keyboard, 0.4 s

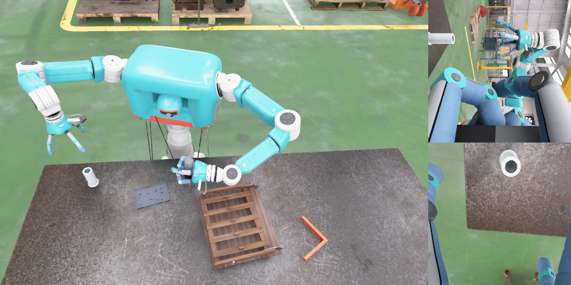R -528 835 705, -1 100 0, -55 0 -83, 126, tips 0 -72 123, 94 0 111, 0 72 123, -96 0 108. L -113 829 581, -100 0 10, -7 -71 -70, 0, tips 0 3 115, 6 0 79, 0 -10 78, -7 0 79. Base. Camera 1105, 3 76 65, 100 -4 0

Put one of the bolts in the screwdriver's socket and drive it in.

R> d2 s1 L> d2 z3 index -1 0 -1 B -3 0 0.2
